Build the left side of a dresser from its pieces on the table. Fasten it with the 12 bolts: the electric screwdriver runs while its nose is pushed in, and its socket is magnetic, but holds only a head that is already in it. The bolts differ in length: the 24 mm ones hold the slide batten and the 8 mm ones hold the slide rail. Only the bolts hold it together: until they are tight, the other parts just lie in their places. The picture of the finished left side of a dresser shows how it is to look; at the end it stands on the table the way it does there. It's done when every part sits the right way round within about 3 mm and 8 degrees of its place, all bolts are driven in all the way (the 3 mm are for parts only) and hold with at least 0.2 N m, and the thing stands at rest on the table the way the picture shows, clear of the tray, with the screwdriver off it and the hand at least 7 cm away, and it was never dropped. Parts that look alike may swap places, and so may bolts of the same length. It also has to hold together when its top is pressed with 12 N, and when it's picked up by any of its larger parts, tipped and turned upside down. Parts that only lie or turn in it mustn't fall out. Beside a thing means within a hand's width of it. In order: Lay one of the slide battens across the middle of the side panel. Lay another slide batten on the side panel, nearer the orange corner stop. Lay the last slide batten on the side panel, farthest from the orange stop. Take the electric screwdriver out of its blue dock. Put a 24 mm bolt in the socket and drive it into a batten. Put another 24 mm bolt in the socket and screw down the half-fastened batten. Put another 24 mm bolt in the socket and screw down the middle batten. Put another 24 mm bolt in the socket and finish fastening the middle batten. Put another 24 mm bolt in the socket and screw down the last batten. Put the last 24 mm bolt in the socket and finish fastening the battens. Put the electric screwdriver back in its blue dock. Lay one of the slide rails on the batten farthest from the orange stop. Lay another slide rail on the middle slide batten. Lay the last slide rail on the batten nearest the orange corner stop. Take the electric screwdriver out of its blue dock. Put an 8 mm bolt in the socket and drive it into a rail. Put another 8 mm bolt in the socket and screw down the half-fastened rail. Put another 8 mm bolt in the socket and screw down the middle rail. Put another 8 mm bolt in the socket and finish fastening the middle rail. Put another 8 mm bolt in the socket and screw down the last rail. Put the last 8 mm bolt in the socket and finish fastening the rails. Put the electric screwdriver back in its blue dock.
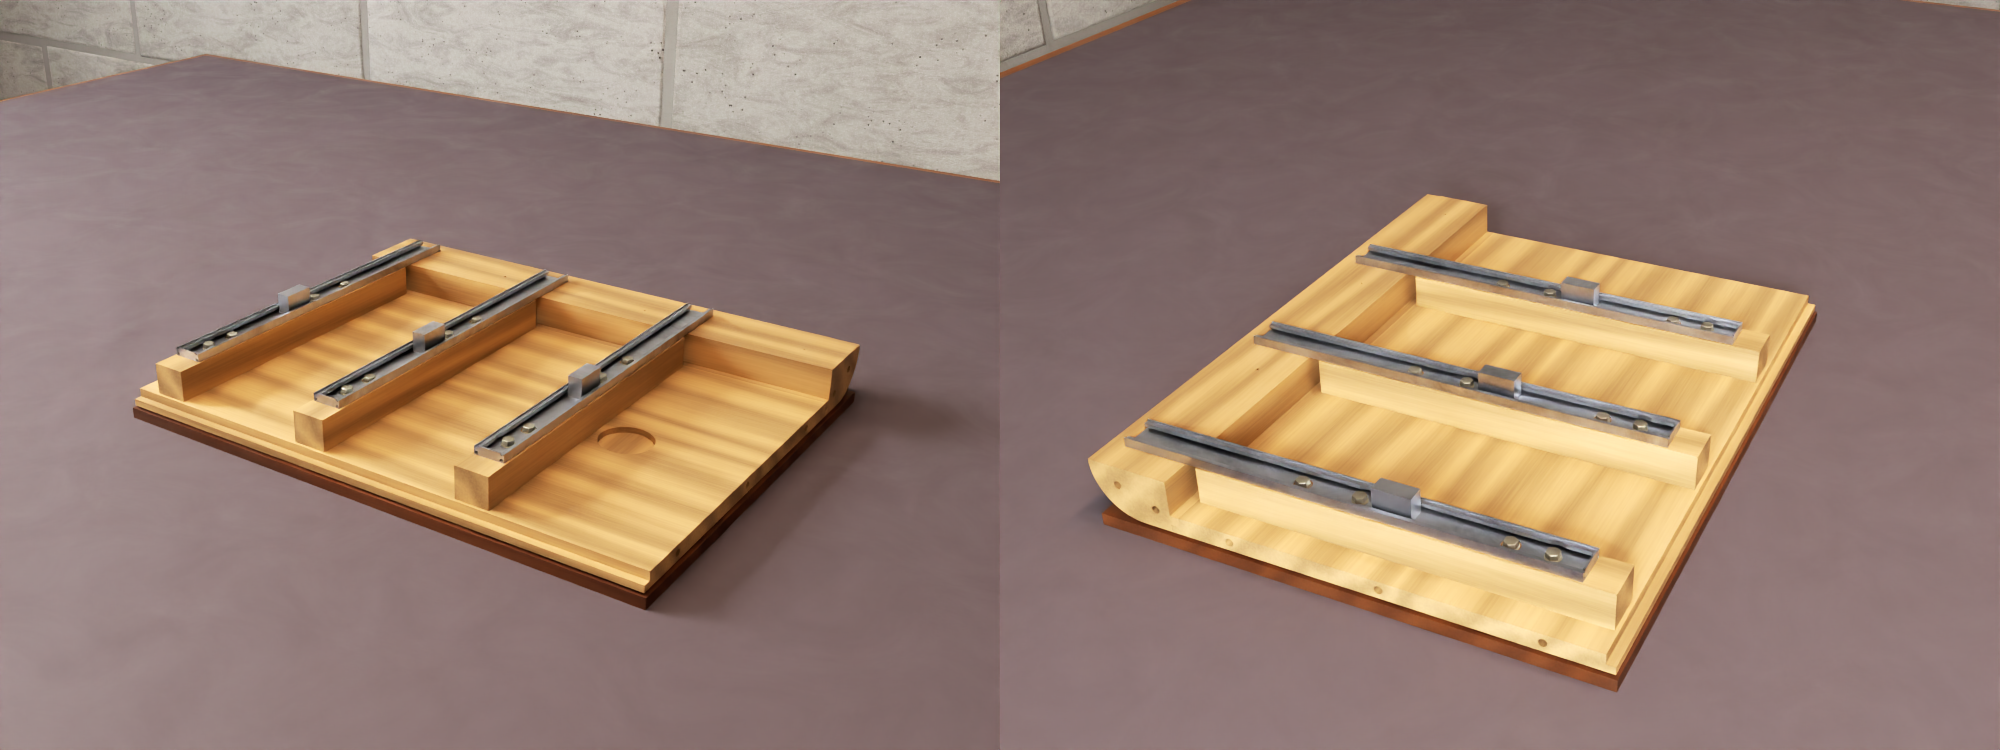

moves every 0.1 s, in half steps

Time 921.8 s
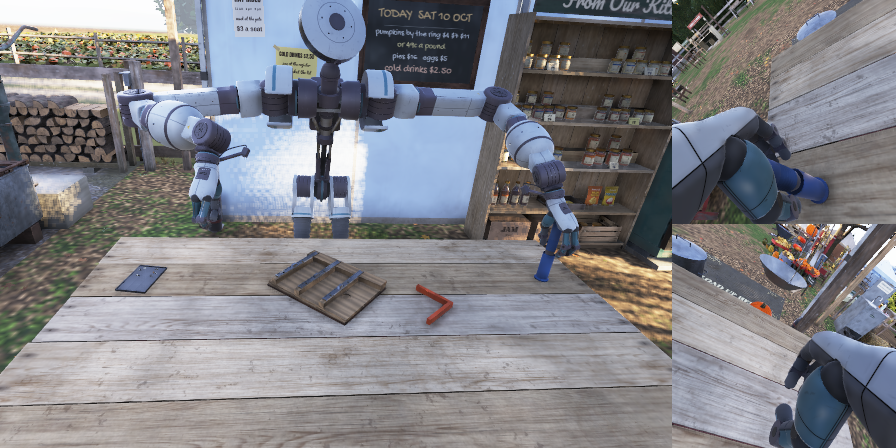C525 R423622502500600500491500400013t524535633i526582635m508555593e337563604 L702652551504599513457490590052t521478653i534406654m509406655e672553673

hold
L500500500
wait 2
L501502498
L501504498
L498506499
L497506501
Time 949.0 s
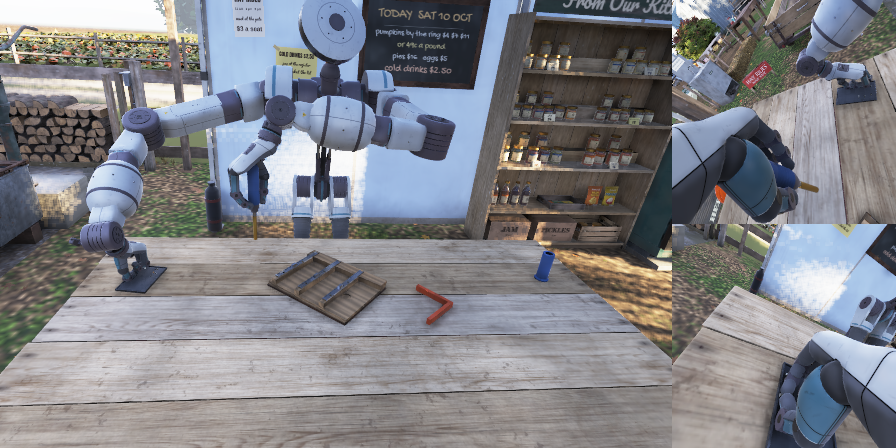C525 R348685527496600505519496598000t523549633i528566635m509554591e345578592 L452604508515599495581491558022t521469653i533426654m508427654e579561540

hold
hold
R497502501
R498502499
hold
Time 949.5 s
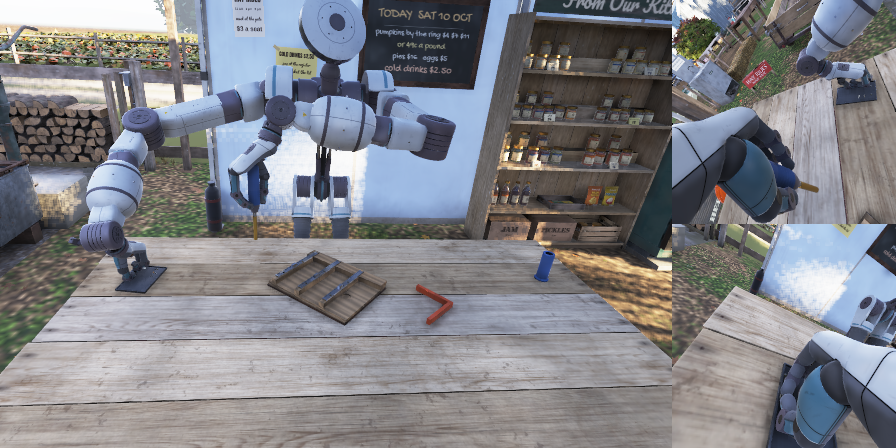C525 R348685527496600505519496598000t522549633i528566635m509554591e345578592 L452604508515599495581491558022t521469653i533426654m508427654e579561540

R500504500
R501502498t502500500
R501502498
hold
hold
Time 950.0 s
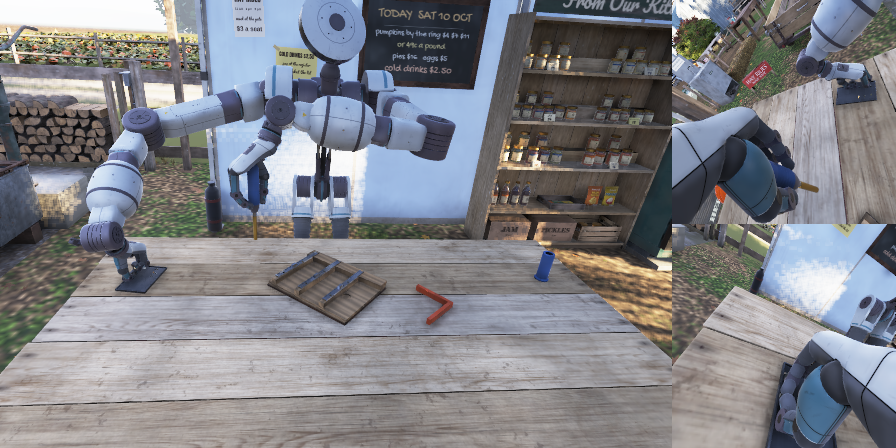C525 R348685527496600505519496598000t523549633i528566635m509554591e345578591 L452604508515599495581491557022t521469653i533426654m508427654e579561540

hold
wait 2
Rt501502499i500499499
Rt501504499i500497499m500500497
Rm500500496
hold
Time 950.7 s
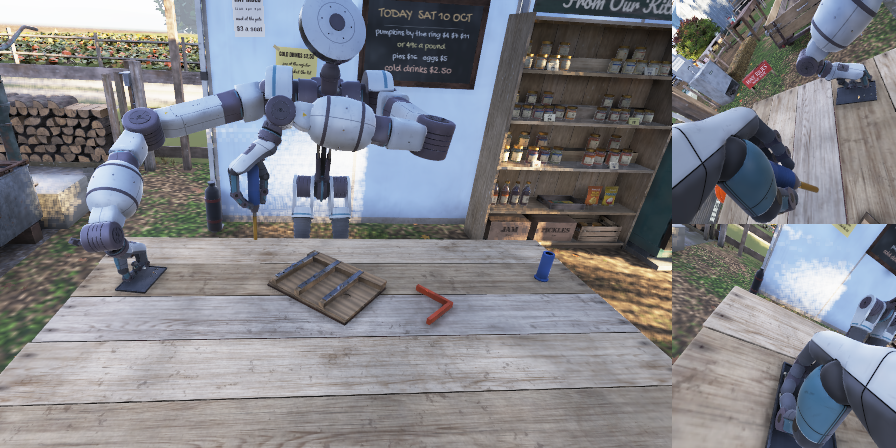C525 R348685527496600505519496598000t524550633i528566635m509554589e345578591 L452604508515599495581491557022t521469653i533426654m508427654e579561540

R500500500m500500496
R500498500
R500496500m500500497
R500494500i501497498
R502494501
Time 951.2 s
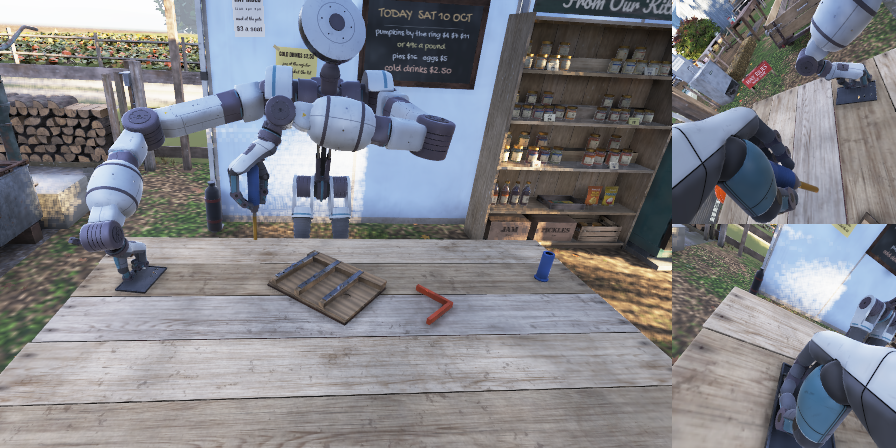C525 R348685527496600505519496598000t524550633i528566635m509554584e345578592 L452605508515599495581490557022t521469653i533426654m508427654e579561540

R501494503
Li498514495
hold
Rt501503498
hold
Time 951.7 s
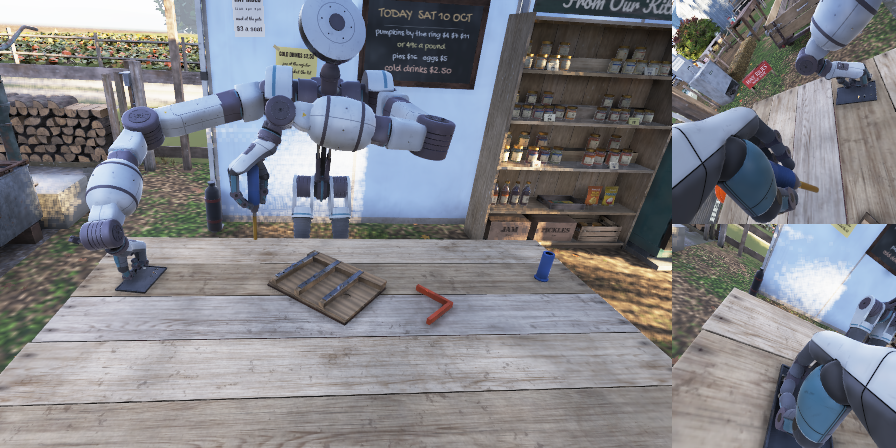C525 R349684527496600505519496598000t524550633i528566635m509554583e344578592 L452604508515599495581490557022t521469653i534426654m508427654e579561540

hold
hold
hold
hold
Lm500514493
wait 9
Ri500497499
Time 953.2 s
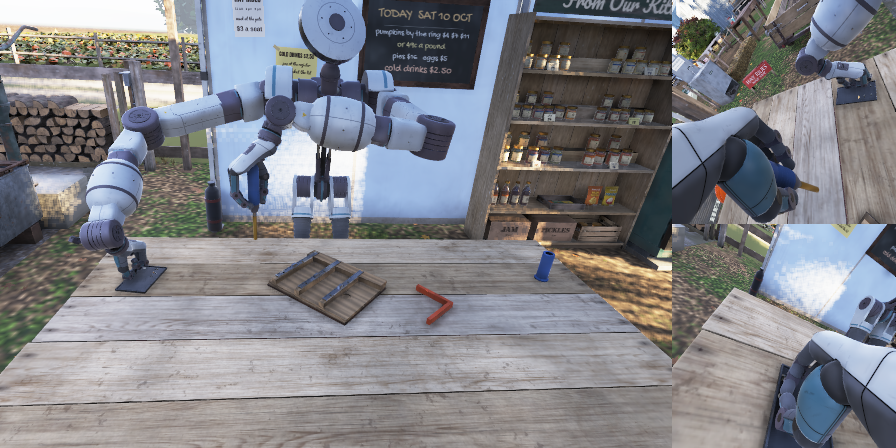C525 R349684527496600505519496598000t524550633i528566635m509554583e344578592 L452604508515599495581490557022t521469653i534426654m509427654e579561540

Lt502475493
hold
Rm500501499
hold
hold
hold
hold
hold
Lt502475493
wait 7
Rt502504498
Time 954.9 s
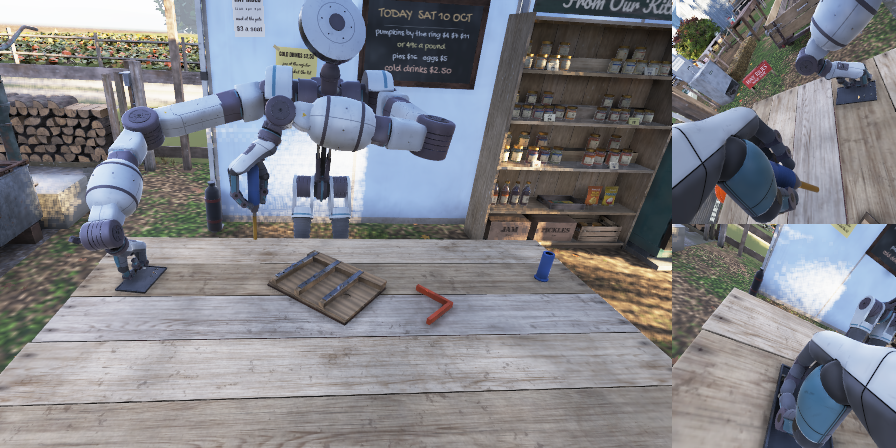C525 R349684527496600505519496598000t524550633i528566635m509555583e344578592 L452604508515599495581490557022t521469653i534426654m509427654e579561540

Re500514506
Re499524513
Rt501504498e501528513 Lt503475493
Re502526512
Re502524512
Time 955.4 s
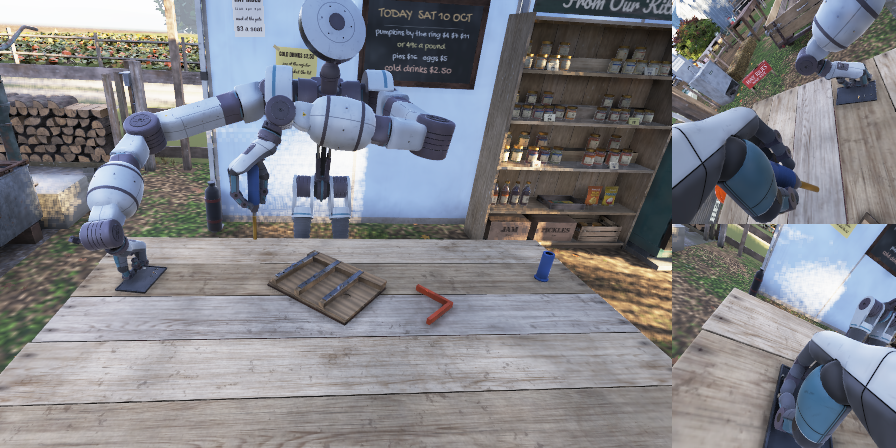C525 R349684527496600505519495598000t525550633i528566635m509555583e344583595 L452604508515599495581491557022t522469653i534426654m509427654e579561540

Re502526512 Lt502475493
Re502526512
Re502528512
Re504528512
Re504528510
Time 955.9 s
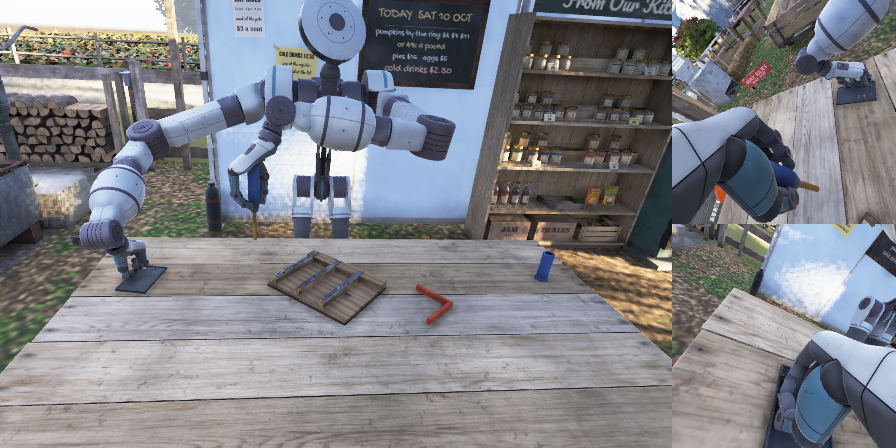C525 R349684527496600505519495598000t525550633i528566635m509555583e345590598 L452605508515599495581490557022t522469653i534426654m509427654e579561540

Re506528511 Lt501475493
R502500501e507530509
R500486500 L494496500500504500500
R498470499499500502500 L484496502500510500500
R503452499499504504500 L473498504500516500500
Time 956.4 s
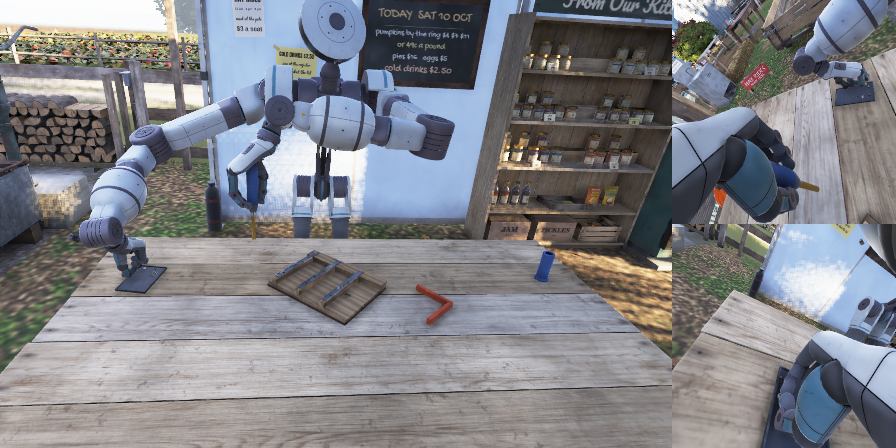C525 R349682527496600505519496598000t525550633i528566635m509555583e345593600 L451604508515599495582491556022t522469653i534426654m509427654e578561540

R509444499497508507500 L464498509500522500500
R517454500493516512500 L457496511500526500500e468496494
R522476500489522517500e485476516 L453494509500528500500
R526490500487528521500 L458498507500526500500
R527492496485530522500 L467504506500522500500
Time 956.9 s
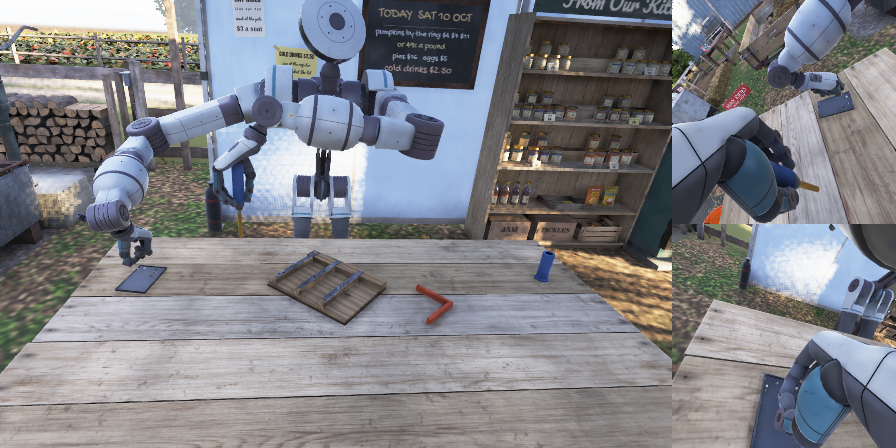C525 R352672526483599499534507594000t525550633i528566635m509555583e342588604 L440604509514599492593490535022t522469653i534426654m509427654e570561538

R529494497485530522500 L484514507500514500500
R529496498486528520500 L496516505
R530494499486530520500 L501512503
R529492497484532517500
R527492496484532517500
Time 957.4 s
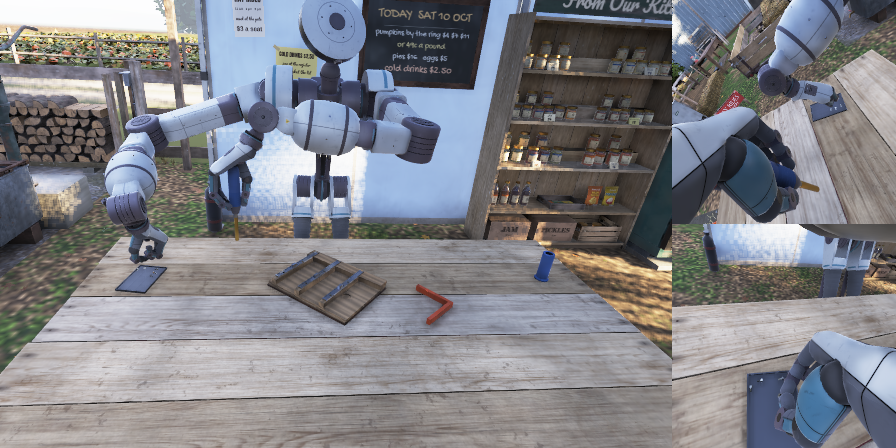C525 R359670525464593493555527579000t525550633i528566635m509555583e340586607 L438607510513599491595490530022t522469653i534426654m509427654e568563538

R526496495485532516500t500504498
R527496496484532513500
R530496495482532512500
R530494495482532512500
R528494494483532510500
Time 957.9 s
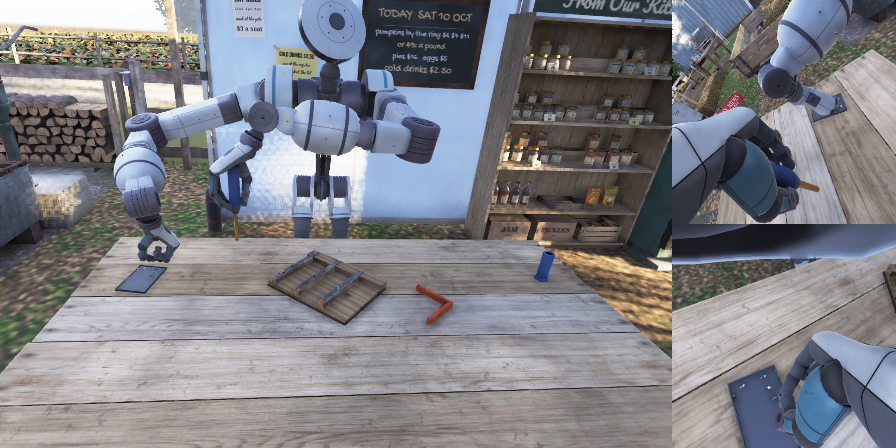C525 R366669524449586493570546556000t524550633i528566635m509555583e339585609 L438607510513599491595490530022t522469653i534426654m509427654e568563538

R526492495481534510500
R526492495482534508500
R526492493481534505500
R528492494481534503500
R528492494481534503500
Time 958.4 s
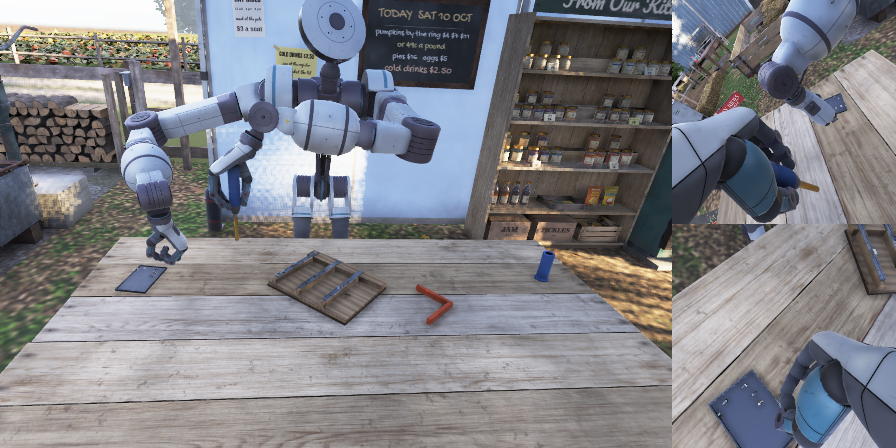C525 R372667523442581496578557524000t524550633i528566635m509555583e338584611 L438607510513599491595490530022t522469653i534426654m509427654e568563538

R527492496480534501500
R526492495481534499500
R525492497482536497500
R526494495482536497500
R526494495481534494500
